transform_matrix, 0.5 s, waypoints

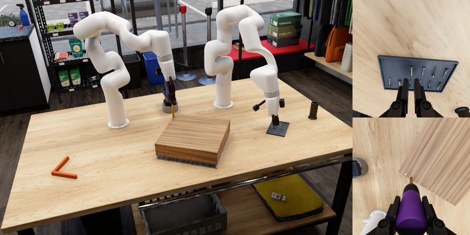R 273 -47 279, 1 11 -99, 100 -4 0, 36. L 429 477 56, 12 16 -98, -81 59 0, 10. Camera 1753 -376 946, -85 20 -49, 26 96 -6
right matrix: 0.043 0.999 0.008 0.273 0.993 -0.044 0.108 -0.047 0.109 0.003 -0.994 0.279; gripper: 0.036
left matrix: -0.578 -0.807 0.119 0.429 -0.790 0.591 0.165 0.477 -0.203 0.001 -0.979 0.056; gripper: 0.010

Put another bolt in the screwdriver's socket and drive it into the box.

right matrix: 0.043 0.999 0.009 0.271 0.993 -0.044 0.110 -0.048 0.110 0.005 -0.994 0.271; gripper: 0.000
left matrix: -0.578 -0.807 0.118 0.429 -0.790 0.590 0.166 0.477 -0.204 0.002 -0.979 0.056
